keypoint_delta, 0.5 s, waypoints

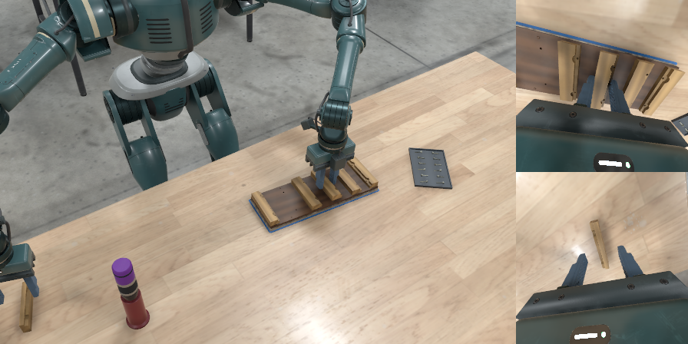R -477 884 557, 0 100 0, -97 0 -25, 56. L 178 911 904, -1 100 -1, 90 1 44, 27. Base. Camera 949, 0 70 72, 100 -1 0

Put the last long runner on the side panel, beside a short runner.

R499500499502499502502501502 L501505496477499497523500519 B500500500
